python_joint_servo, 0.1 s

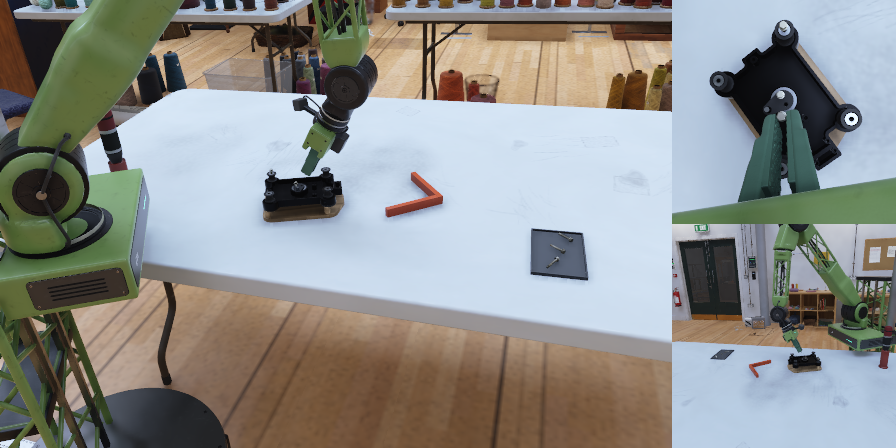R joints -11 39 135 -140 -33 5, 521 179 83, -39 28 -88, 54 84 3, 8. Torso joints 616. Base. Camera 382 -969 653, 14 84 -52, 98 -21 -7
arm.servo_j([-0.196, 0.677, 2.354, -2.443, -0.585, 0.085])
arm.gripper.move(0.008)
torso.move(0.616)
base.move(0.000, 0.000, 0.000)

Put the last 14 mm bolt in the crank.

arm.servo_j([-0.218, 0.720, 2.344, -2.466, -0.608, 0.072])
arm.gripper.move(0.000)
